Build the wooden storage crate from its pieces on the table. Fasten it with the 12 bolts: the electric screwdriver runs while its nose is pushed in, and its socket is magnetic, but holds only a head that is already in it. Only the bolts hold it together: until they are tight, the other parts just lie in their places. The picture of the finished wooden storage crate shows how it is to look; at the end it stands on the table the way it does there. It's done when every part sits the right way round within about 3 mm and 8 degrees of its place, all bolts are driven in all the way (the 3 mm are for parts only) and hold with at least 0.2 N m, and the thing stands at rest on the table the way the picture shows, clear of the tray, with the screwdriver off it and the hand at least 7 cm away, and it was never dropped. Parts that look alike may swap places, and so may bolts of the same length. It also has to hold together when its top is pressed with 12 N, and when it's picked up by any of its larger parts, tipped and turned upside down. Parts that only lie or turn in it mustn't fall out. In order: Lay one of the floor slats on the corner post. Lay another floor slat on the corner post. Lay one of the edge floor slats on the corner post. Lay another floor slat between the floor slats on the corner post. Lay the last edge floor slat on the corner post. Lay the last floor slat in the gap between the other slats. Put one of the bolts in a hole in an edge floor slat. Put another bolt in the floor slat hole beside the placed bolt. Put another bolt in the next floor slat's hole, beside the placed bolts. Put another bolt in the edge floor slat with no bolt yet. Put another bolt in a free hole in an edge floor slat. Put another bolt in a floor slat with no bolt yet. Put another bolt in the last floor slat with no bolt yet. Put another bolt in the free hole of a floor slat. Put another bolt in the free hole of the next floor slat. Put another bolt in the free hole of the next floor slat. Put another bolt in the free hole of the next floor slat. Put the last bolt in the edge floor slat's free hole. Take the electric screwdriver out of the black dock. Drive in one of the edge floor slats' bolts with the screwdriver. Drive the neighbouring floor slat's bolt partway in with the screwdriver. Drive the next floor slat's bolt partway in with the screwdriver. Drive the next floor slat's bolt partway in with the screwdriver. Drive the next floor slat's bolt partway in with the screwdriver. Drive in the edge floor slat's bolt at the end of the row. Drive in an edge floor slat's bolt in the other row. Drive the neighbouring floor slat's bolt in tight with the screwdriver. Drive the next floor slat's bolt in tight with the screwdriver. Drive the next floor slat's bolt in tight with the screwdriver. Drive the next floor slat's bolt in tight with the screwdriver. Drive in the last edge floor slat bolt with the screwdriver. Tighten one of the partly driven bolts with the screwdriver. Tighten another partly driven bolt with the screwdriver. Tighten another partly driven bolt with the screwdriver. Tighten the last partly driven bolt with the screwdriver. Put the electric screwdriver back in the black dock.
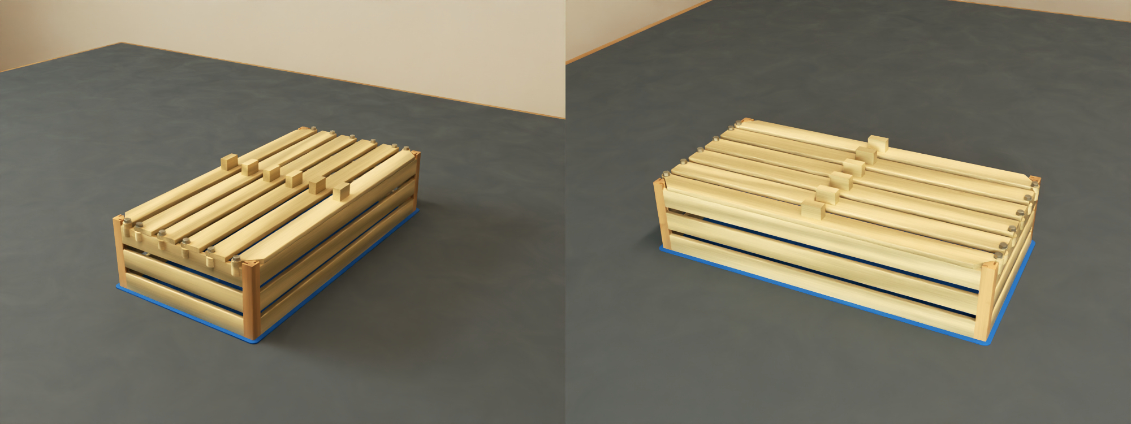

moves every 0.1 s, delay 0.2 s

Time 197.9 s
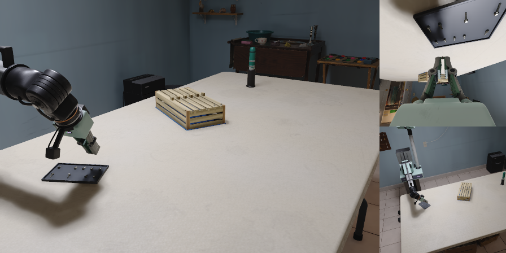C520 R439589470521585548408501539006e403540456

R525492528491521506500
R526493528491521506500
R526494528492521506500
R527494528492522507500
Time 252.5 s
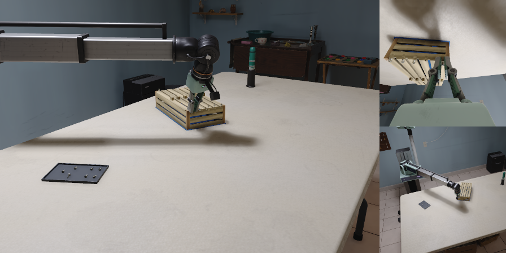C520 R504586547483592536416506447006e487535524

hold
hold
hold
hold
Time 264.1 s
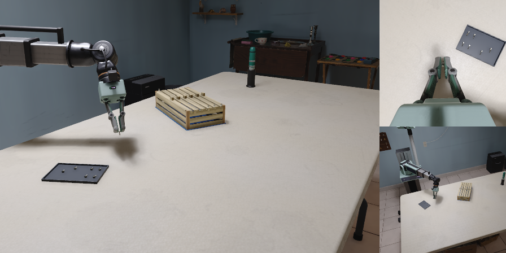C520 R454584498526582449409503458006e414535523

R541494540516485508500
R540494539515485509500
R540494538515485510500
R541493539515485510500
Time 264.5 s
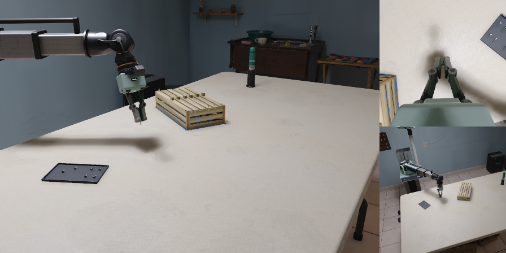C520 R467581512525592471418504443006e429529525

R541493539514485511500
R541494540514485512500
R541494540513485512500
R541495539513486512500
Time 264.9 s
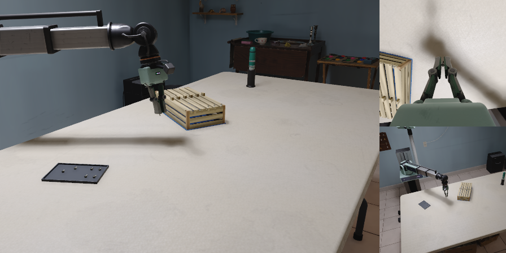C520 R481579526517598490428506430006e448524527

R539496537512486513500
R537498535511487512500
R534500532509488512500
R529503529507490510500
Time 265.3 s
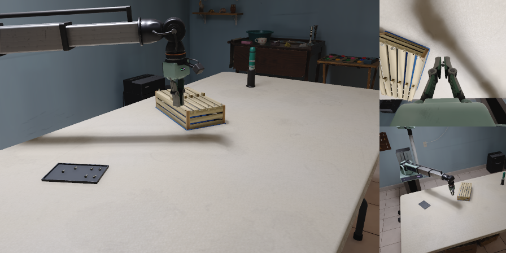C520 R494577539502600507440507420006e470523531

R525506524506491509500
R520509519505492508500
R515512514504494507500
R509513509503496505500
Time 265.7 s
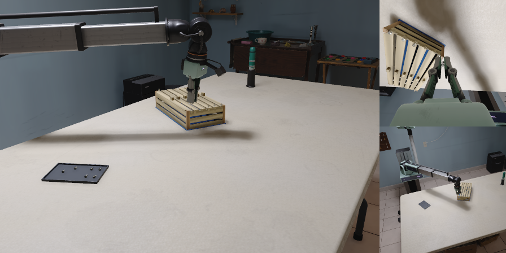C520 R504578548489598515450507414006e487525535

R505512505
R502509502501499501500
R500506500
R500504500
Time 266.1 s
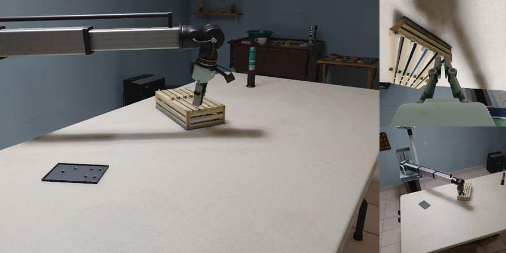C520 R507582551483597517453507412006e492529536

R500503500
hold
R500502500
hold
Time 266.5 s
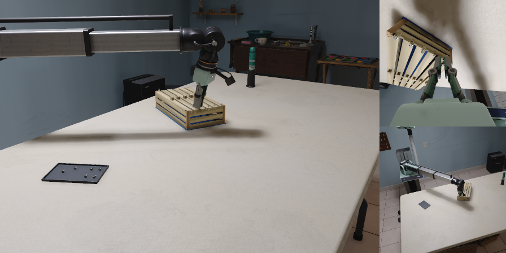C520 R507583551483597518454508412006e492530536

hold
R500501500
hold
hold
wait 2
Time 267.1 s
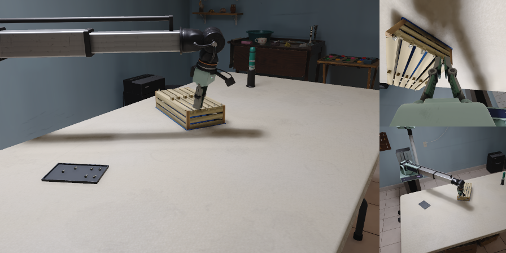C520 R507584551483597517454508412006e492531536

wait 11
R500501499
R500503499
R500505499
hold
R499503500
hold
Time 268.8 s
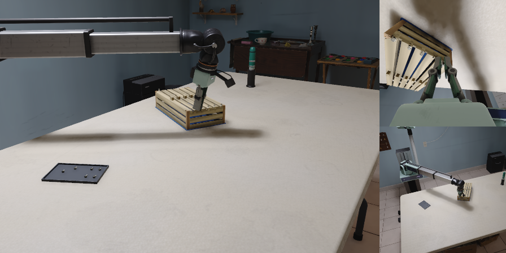C520 R507585551483597518454508412006e492532536

R499501501
hold
hold
hold
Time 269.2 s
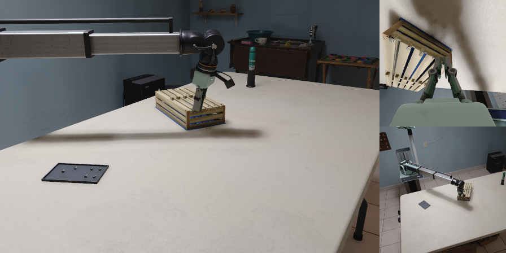C520 R507585551483597517454508412006e492532536

hold
hold
hold
hold
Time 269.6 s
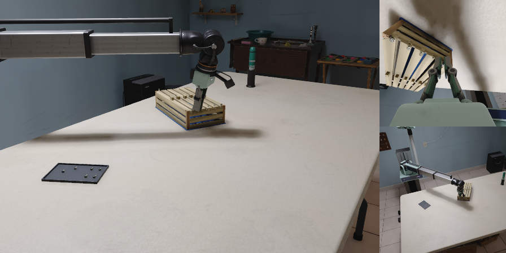C520 R507585551483597517454508412006e492532536

hold
hold
hold
hold
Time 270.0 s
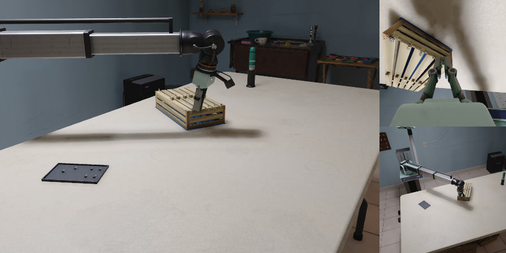C520 R507585551483597517454508412006e492532536

hold
hold
hold
hold
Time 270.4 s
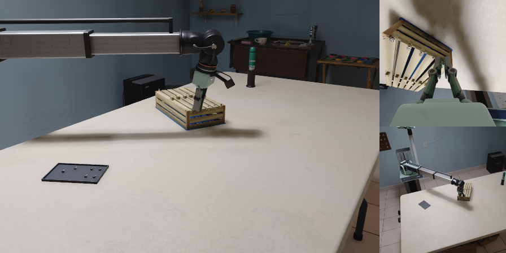C520 R507585551483597517454508412006e492532536

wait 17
R500500500500500500514
R500500500500500500505
hold
hold
R500499500
R500495500
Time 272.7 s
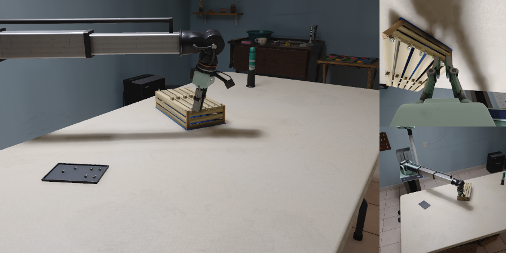C520 R507585551483597517454508412011e492532536

R500489499
R497481496501502501500
R493475491501505502500
R483477479502509504500
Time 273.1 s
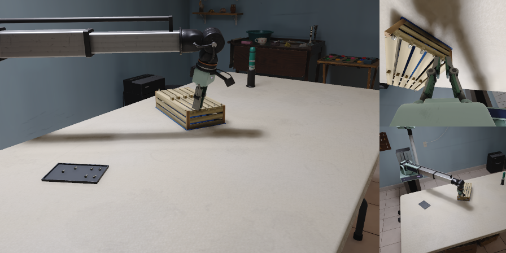C520 R507582551483597518453508412011e492529536

R474482467502512505500
R467491457503514506500
R463497452504516507500
R460502450505516507500
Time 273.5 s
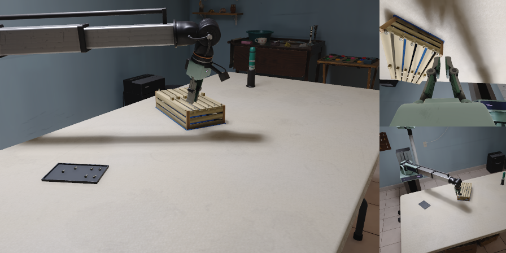C520 R500576541480595522442507419011e485524525

R459505448505517507500
R459506448505516507500
R459507449505516507500
R458508450505516507500
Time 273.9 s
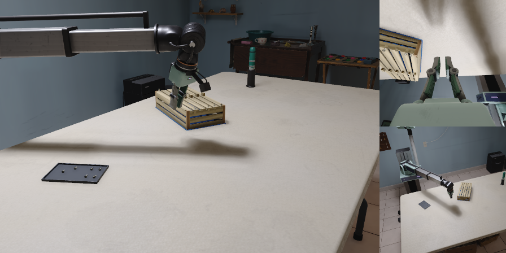C520 R487577523478592532427506432011e473527504

R458508451506517506500
R457509451506517505500
R457509450506516505500
R457509450506516505500
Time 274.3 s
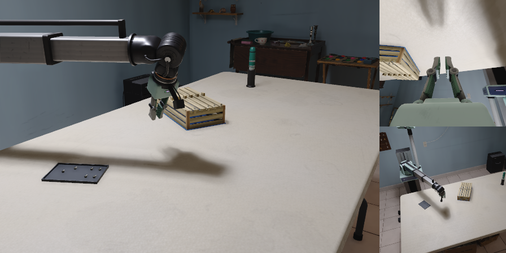C520 R473580506479588543415505448011e458532484

R458509450507516505500
R459509451507516504500
R460510451507516503500
R461511452507516503500
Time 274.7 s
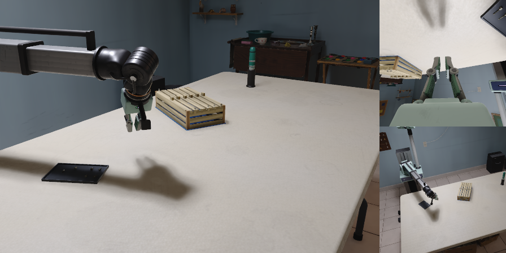C520 R458583488484583553406504466011e442537464

R462511453507515503500
R465512457507514503500
R467513462506513502500
R472515468505512501500
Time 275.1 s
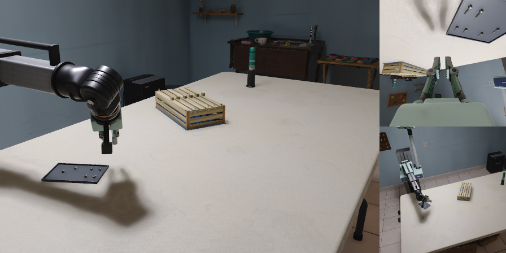C520 R445587471492578563401503484011e425543445

R477516473504510501500
R483517479504508501500
R487518484503506501500
R492516491502505500500
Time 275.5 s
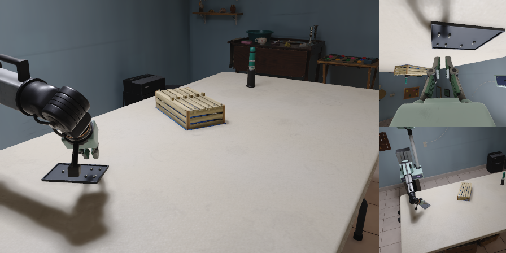C520 R437592460499574568400502497011e414550434

R495513495501503500500
R498509498
hold
hold
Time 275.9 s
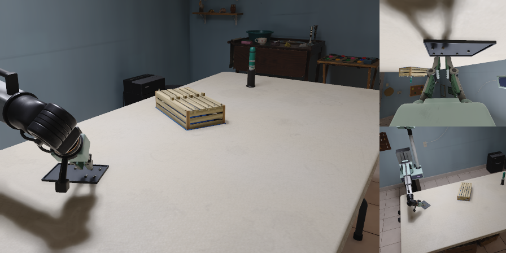C520 R435597458502572569400502502011e410555432

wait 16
R500502500
R500505501
R500507501
R500508500
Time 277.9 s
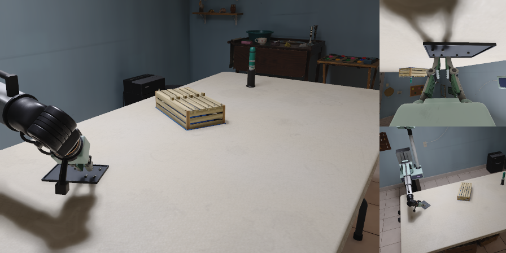C520 R435597458502572569400502501011e410555432

R500507500
R500507500
R500506500
R500505500
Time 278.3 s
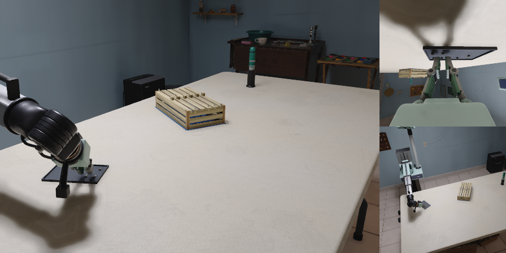C520 R435600458502572569400502501011e410558432

R500504500
R500503500
R500502500
R500501500500500500489
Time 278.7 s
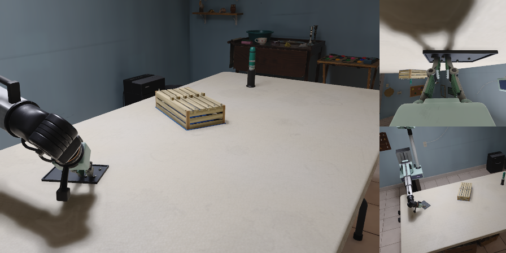C520 R435602458502572569400502501011e410559432

hold
hold
hold
hold
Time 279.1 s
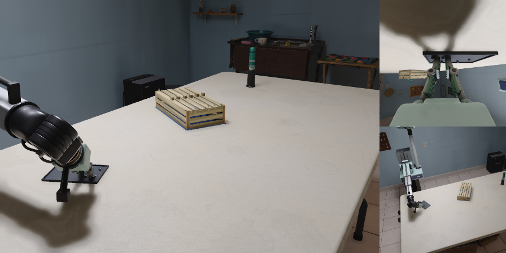C520 R435602458502572569400502501006e410559432

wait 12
R500496500
R500491500
R501485501499503500500
R502483503497507500500
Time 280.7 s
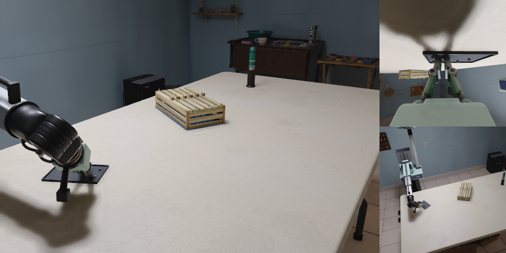C520 R435601458502572569400502501006e410558432

R505481508494512500500
R509480513492515501500
R513482518491518501500
R516484521490520502500
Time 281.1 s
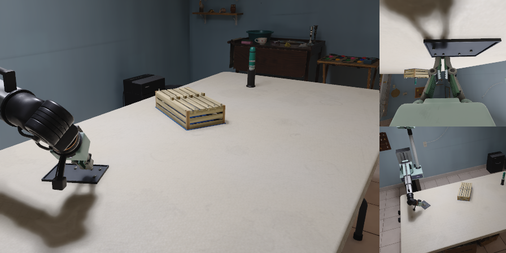C520 R436594460509576564401502513006e407551436

R518486524490521502500
R520487526490521503500
R521489526490521503500
R521490526490521504500
